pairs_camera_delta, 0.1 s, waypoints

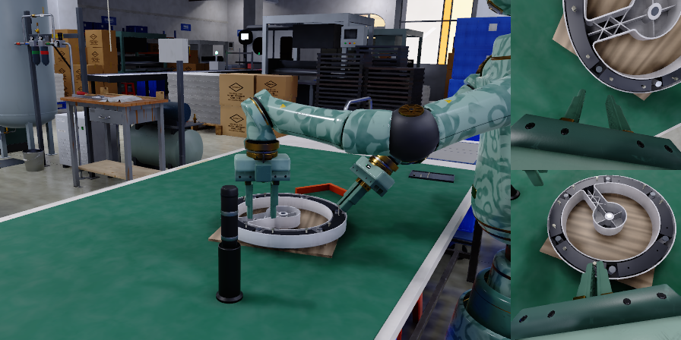R 214 85 1082, -66 74 13, -23 -36 90, 6. L 13 88 941, -1 97 24, 100 -1 6, 38. Base. Camera 417, 1 -97 -25

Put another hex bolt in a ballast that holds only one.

R: position x=+0 y=+1 z=+1 rotation rx=+2.1 ry=-0.1 rz=+0.4 grip=-6 | L: position x=+0 y=+1 z=+0 rotation rx=+0.4 ry=-0.1 rz=+0.4 | base forward=+0 left=+0 turn_left=+0.0
